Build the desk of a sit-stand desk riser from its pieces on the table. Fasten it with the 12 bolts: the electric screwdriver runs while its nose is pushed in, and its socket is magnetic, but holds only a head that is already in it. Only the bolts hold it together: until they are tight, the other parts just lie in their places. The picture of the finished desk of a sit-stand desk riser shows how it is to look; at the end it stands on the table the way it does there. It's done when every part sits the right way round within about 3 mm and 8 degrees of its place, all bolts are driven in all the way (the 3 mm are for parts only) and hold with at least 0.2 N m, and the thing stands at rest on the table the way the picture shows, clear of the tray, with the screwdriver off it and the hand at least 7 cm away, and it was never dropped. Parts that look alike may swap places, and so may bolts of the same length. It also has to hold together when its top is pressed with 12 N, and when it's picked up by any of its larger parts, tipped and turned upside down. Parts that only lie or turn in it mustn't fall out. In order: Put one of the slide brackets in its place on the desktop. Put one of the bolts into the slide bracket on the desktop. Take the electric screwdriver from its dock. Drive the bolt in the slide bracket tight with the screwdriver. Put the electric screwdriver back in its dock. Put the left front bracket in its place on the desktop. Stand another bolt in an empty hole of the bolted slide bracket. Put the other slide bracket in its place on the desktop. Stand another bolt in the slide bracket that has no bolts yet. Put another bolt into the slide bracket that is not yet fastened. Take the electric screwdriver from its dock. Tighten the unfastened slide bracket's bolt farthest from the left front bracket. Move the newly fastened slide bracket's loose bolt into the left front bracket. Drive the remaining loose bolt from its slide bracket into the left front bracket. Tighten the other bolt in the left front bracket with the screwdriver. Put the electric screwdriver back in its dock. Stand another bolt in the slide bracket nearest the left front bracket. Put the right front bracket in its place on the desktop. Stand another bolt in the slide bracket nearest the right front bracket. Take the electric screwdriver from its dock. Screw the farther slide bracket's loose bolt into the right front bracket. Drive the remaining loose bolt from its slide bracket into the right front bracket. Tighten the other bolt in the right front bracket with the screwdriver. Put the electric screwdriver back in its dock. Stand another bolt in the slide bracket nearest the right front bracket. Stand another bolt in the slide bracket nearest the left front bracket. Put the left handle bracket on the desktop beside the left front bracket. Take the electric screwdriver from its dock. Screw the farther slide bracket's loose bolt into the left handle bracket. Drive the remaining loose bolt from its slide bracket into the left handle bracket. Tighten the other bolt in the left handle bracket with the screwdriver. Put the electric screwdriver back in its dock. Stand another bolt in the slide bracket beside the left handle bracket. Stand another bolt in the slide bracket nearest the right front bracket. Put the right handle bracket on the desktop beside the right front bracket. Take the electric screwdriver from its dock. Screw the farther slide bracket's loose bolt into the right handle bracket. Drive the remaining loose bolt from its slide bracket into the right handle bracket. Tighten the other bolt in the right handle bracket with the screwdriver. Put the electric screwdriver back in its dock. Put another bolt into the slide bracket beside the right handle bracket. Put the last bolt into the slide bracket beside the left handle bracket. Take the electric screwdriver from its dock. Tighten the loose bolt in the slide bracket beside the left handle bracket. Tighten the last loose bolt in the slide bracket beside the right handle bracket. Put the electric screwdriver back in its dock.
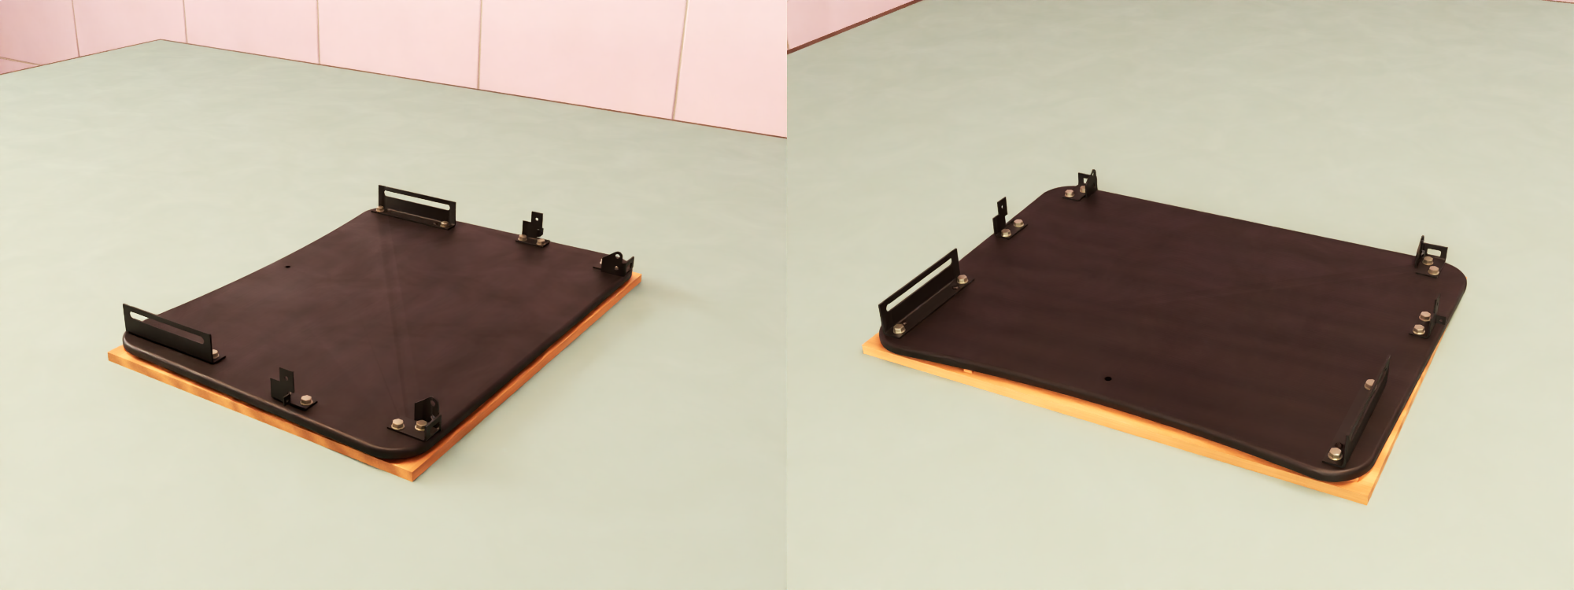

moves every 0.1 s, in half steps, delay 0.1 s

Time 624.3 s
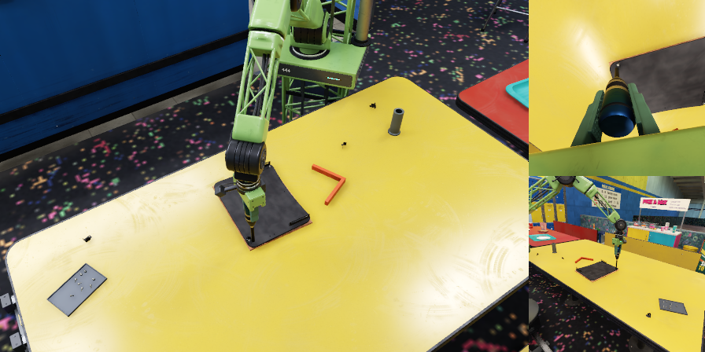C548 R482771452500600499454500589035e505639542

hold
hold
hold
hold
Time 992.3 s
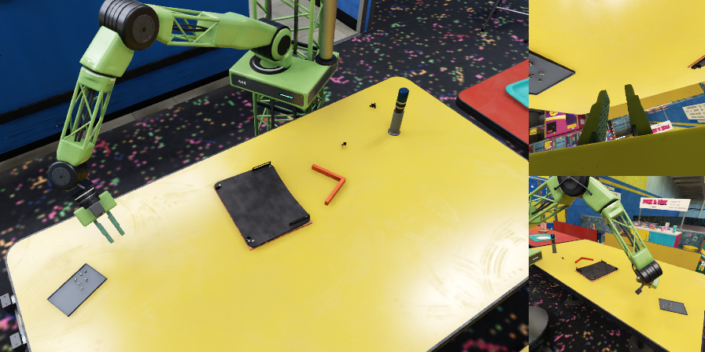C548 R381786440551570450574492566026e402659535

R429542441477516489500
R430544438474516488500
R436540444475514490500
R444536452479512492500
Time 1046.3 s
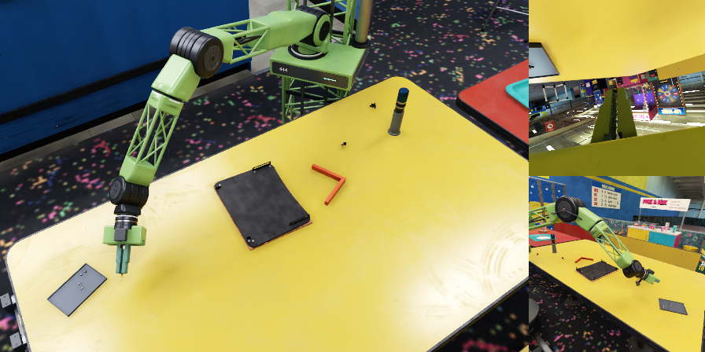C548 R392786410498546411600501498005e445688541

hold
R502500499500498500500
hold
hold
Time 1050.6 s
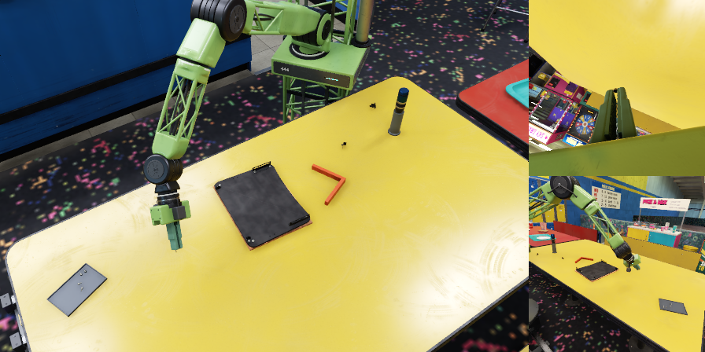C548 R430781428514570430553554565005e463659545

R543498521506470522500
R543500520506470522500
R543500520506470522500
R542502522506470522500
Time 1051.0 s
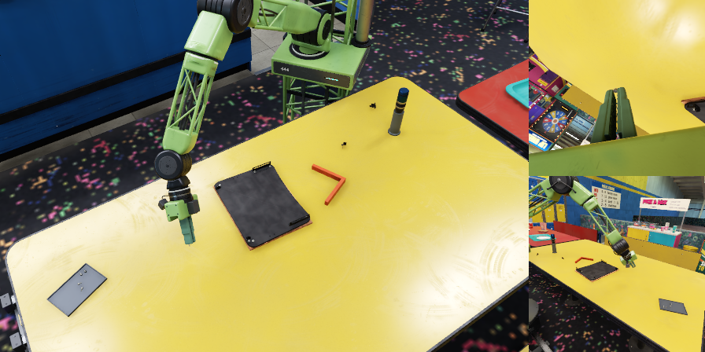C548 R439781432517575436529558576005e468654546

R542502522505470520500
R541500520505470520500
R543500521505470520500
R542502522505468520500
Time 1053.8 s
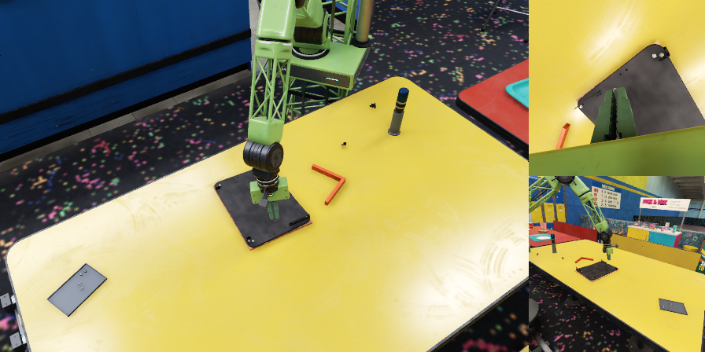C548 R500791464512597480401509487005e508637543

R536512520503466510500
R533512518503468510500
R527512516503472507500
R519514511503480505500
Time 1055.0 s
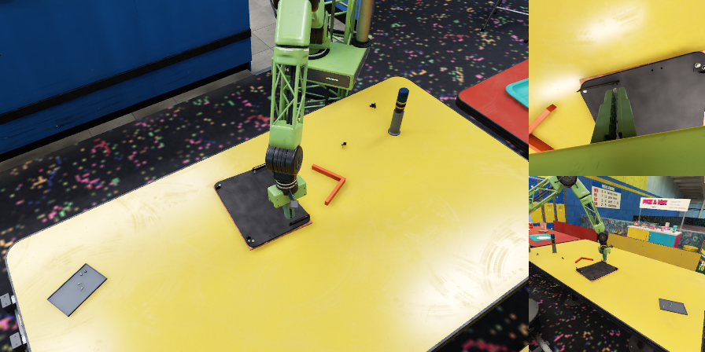C548 R510798469508599487412500452005e517639540

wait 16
R500502500
R500506500
R499510498
R499512498
R498512501
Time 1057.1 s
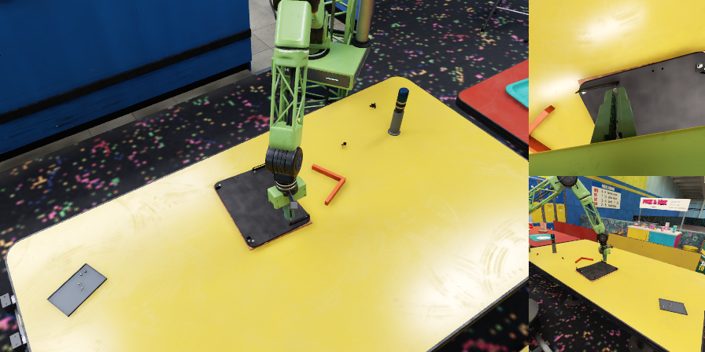C548 R510799469508599487412500452005e516640540

R498512501
R498512501
R500512500
R500510500
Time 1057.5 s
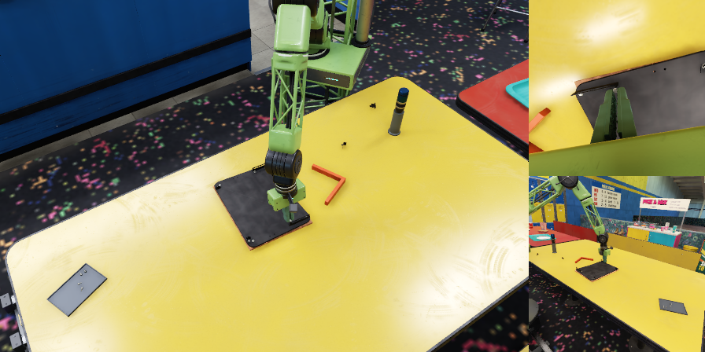C548 R510802469508599487412500452005e516641538

R500510500
R500510500
hold
hold
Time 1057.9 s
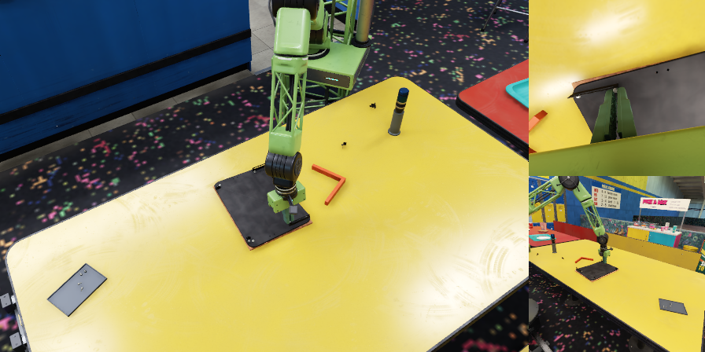C548 R510804469508599487412500452005e516643537

R503500501
hold
hold
R498502501
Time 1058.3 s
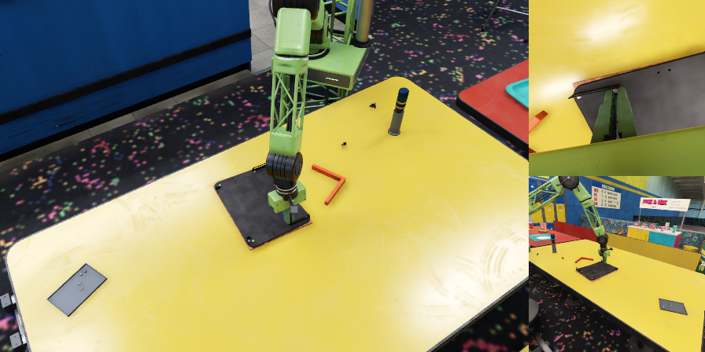C548 R510804470508599487412500452005e516643537

R497502499
hold
R499502498
hold
R502500499
hold
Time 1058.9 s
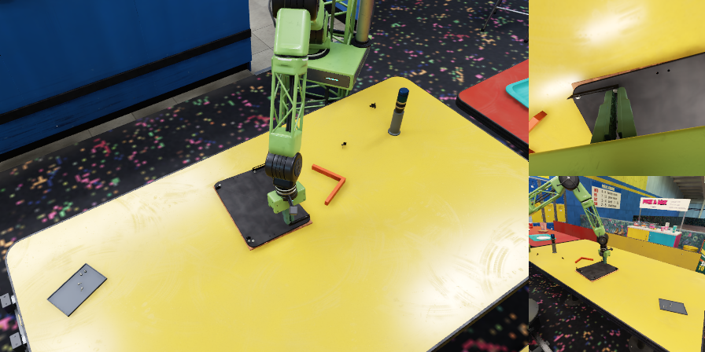C548 R510804469508599487412500452005e516643537

hold
R501502502
hold
R498500501
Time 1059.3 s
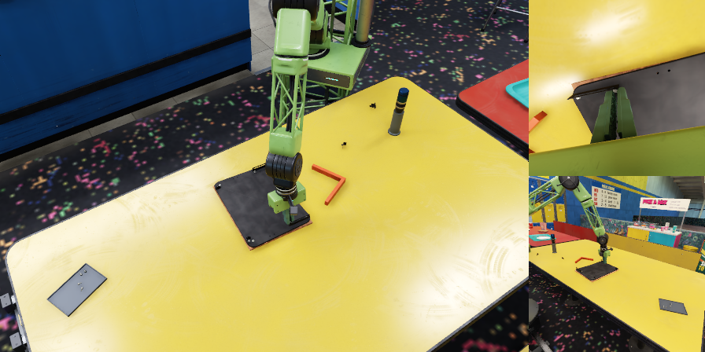C548 R510804469508599487412500452005e516643537

R498500501
hold
R500502500
hold
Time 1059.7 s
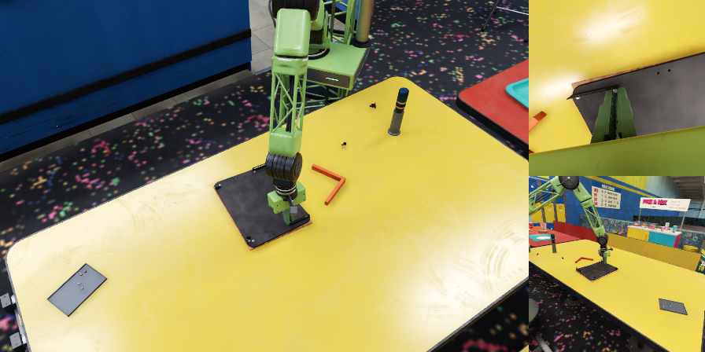C548 R510805469508599487412500452005e516643537

R500502500
R500502500
R501502502
R501502502
hold
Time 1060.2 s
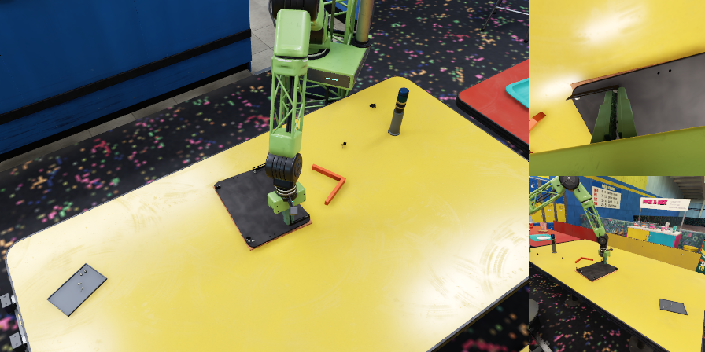C548 R510805469508599487412500452005e516644537

R498502501
hold
R498504501
R500504500
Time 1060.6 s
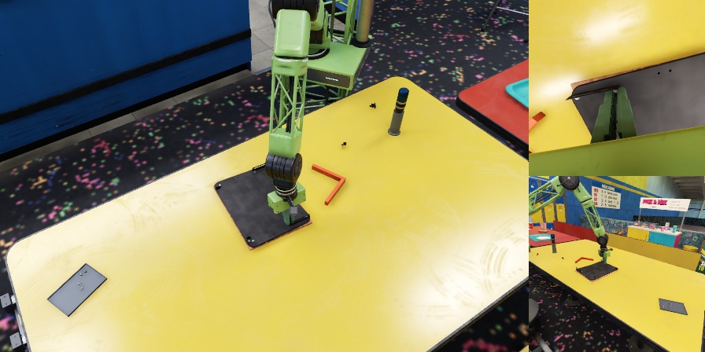C548 R510805469508599486412500452005e516644537

hold
R500504500
R499502498
hold
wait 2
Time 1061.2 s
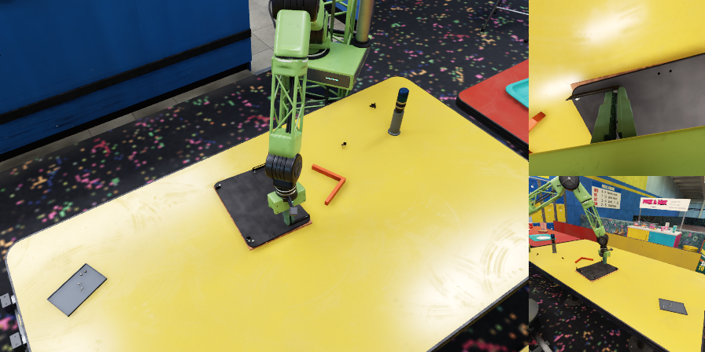C548 R510805469508599487412501452005e516644536

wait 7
R500500500
hold
hold
hold
R500500500500500500514
R500500500500500500504
hold
hold
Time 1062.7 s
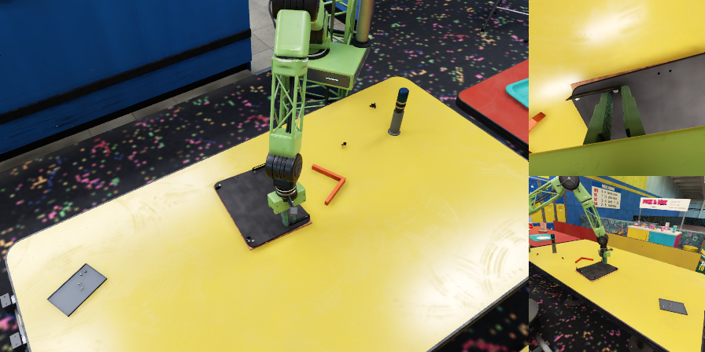C548 R510805469508599487412500452021e516644537

hold
hold
hold
hold
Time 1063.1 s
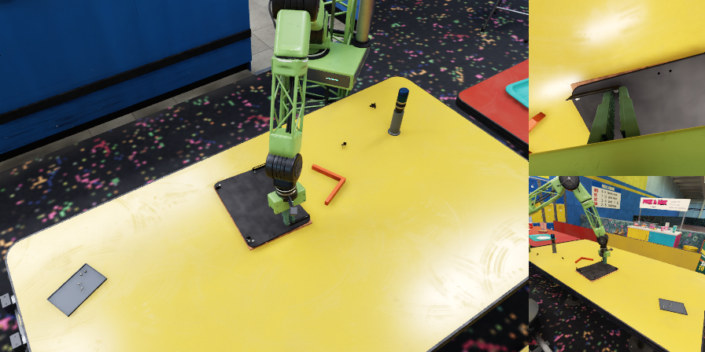C548 R510805469508599487412500452010e516644537

hold
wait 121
R500488500
R500472500
R500454500
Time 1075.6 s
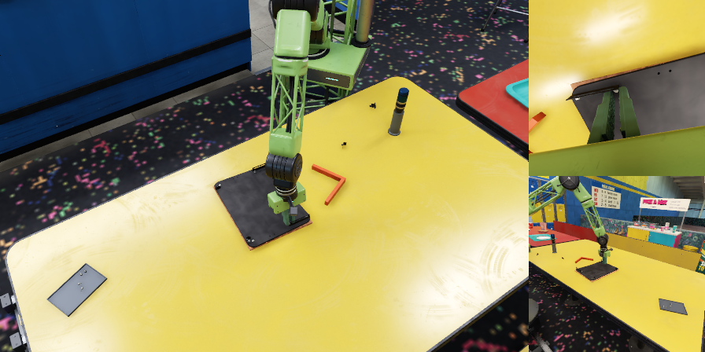C548 R510804469508599487412500452010e516643537

R497442499
R498432501
R500428500
R500440500
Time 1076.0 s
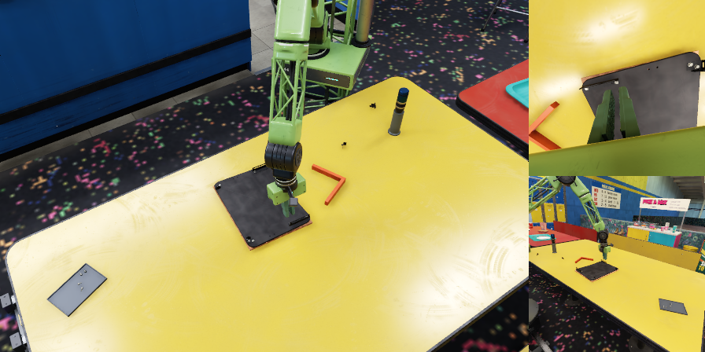C548 R510792469508599487412500453010e517635543

R499460498
R498482501
R500494500
hold
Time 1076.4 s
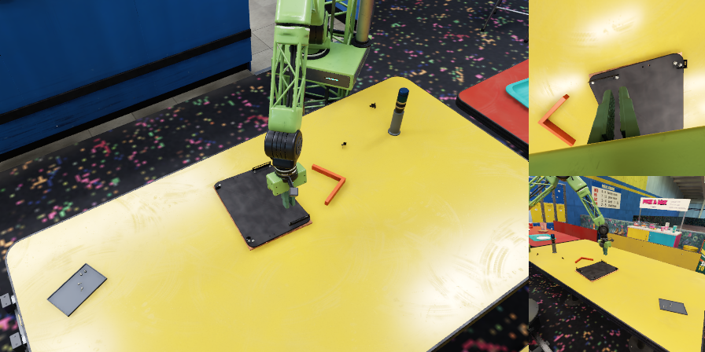C548 R510783469508599487412500452010e517630548

hold
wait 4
B499501500
B496503499
B490507498
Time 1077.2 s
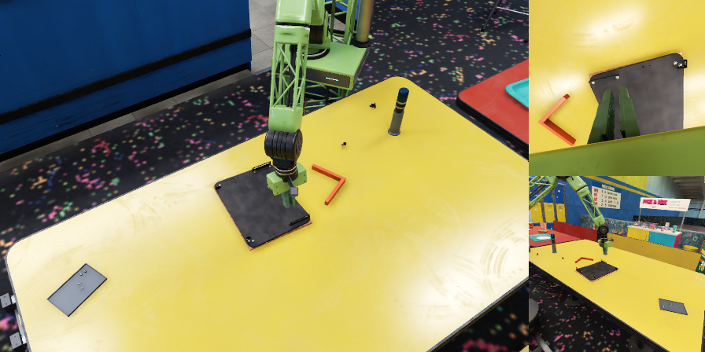C548 R510783469508599487412500452010e518630548

R500498500 B484512496
B478516495
B472520494
B467524493
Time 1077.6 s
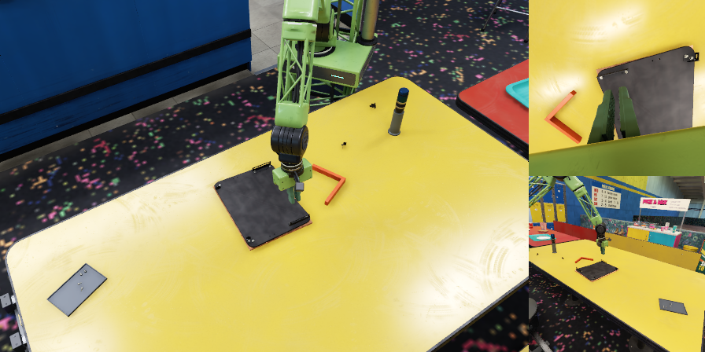C548 R515783475508599487411500454010e523630552

B462527492
B457529491
B453532490
B449534489
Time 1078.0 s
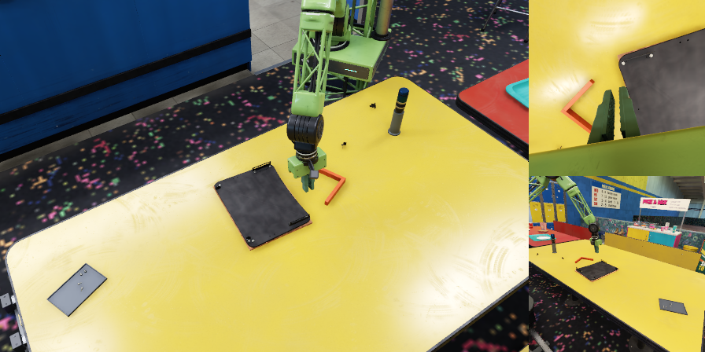C548 R528783487507599486410500456010e536630563

B446535488
B443537487
B441538487
B439538488
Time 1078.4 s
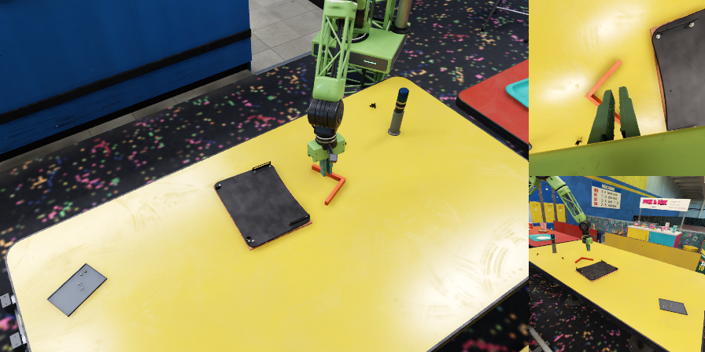C548 R544783504507599486409500459010e555630579

B438537488
B438536487
B439536487
B440535487
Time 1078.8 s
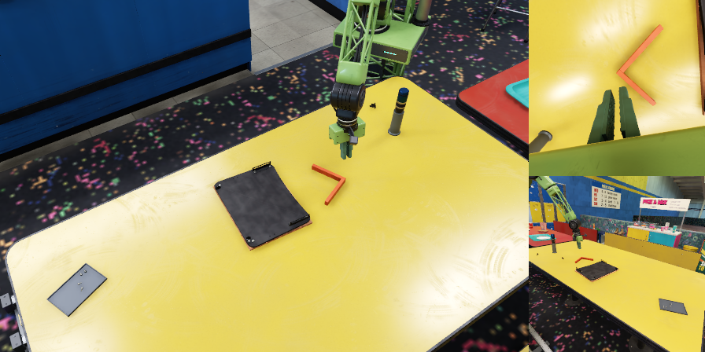C548 R562783523506599486407500463010e576630598

B441532488
B444530489
B448528489
B451526490
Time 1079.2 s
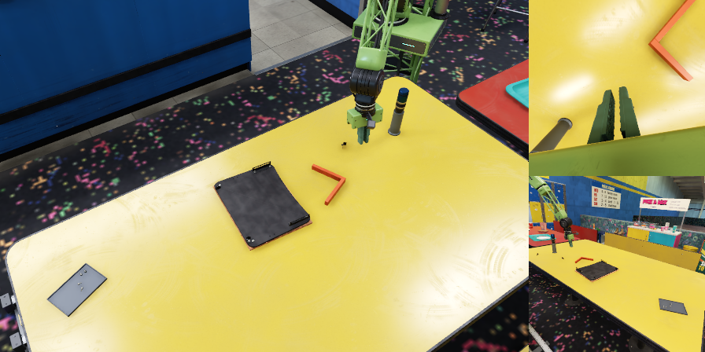C548 R579783540506599486406500466010e596630615

B455523491
B460520492
B466517493
B471514494
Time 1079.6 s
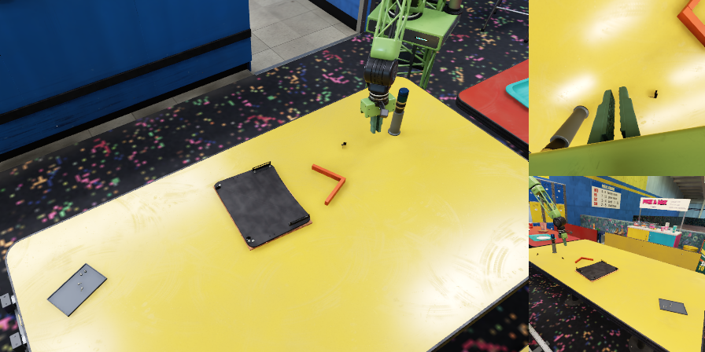C548 R591783553505599485405500469010e611630628

B477510496
B484507497
B491505498
hold
